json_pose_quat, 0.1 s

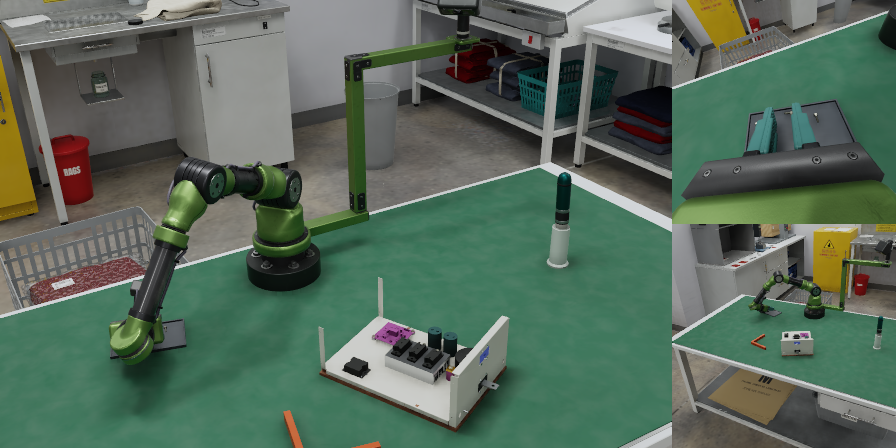R 86 -356 34, -87 24 -42, 26 97 0, 24. Camera 1417 -569 905, -79 40 -46, 47 88 -4
{"arm": {"position": [0.086, -0.356, 0.034], "rotation": [0.532, -0.111, -0.837, -0.070], "gripper": 0.024}}

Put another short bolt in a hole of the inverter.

{"arm": {"position": [0.085, -0.361, 0.039], "rotation": [0.532, -0.104, -0.837, -0.066]}}
